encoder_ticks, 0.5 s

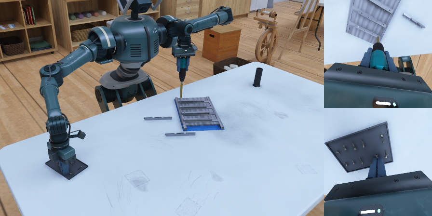R joints 66 69 -76 55 -92 79 -118, 447 -609 775, 0 0 -100, 98 22 0, 2. L joints 116 40 -96 132 -67 85 -111, 296 113 971, 1 0 -100, -35 -94 0, 34. Torso joints 313. Base. Camera 1356 -873 1575, -67 54 -50, 62 79 3
2801,2838,1188,2676,998,2946,708,2,3369,2503,957,3548,1280,3018,788,34,313,0,0,2048

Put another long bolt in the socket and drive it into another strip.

2799,2836,1188,2674,999,2942,707,0,3367,2499,956,3546,1277,3016,790,0,313,0,0,2048
